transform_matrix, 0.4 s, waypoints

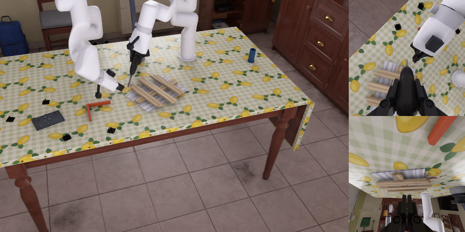R 446 -201 883, -20 68 -71, -96 -28 0, 2. L 456 -104 1047, 9 -32 -94, -74 -66 16, 31. Camera 1942 -414 1961, -72 25 -65, 31 95 3
right matrix: 0.198 -0.960 -0.198 0.446 -0.682 -0.280 0.676 -0.201 -0.704 0.001 -0.710 0.883; gripper: 0.002
left matrix: 0.670 -0.737 0.090 0.456 -0.680 -0.658 -0.324 -0.104 0.297 0.156 -0.942 1.047; gripper: 0.031

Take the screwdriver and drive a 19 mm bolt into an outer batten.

right matrix: 0.142 -0.985 -0.099 0.457 -0.692 -0.170 0.702 -0.195 -0.708 -0.031 -0.706 0.883; gripper: 0.000
left matrix: 0.670 -0.737 0.090 0.456 -0.679 -0.658 -0.325 -0.104 0.299 0.156 -0.941 1.048; gripper: 0.000
